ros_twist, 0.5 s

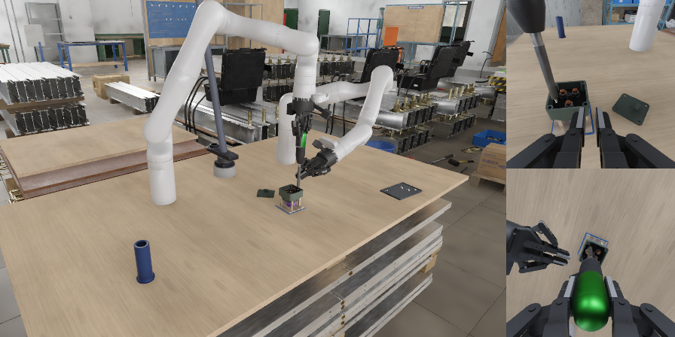R 423 28 268, 1 -1 -100, 34 -94 1, 33. L 380 94 103, -16 -91 -37, -98 18 0, 12. Camera 1218 -855 645, -71 59 -38, 64 77 1

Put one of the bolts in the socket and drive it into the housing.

right_twist: {linear: {x: 0.001, y: -0.001, z: -0.026}, angular: {x: 0.00, y: 0.00, z: 0.00}}
right_gripper: {position: 0.023}
left_twist: {linear: {x: 0.000, y: 0.000, z: 0.000}, angular: {x: 0.00, y: 0.00, z: 0.00}}
left_gripper: {position: 0.012}
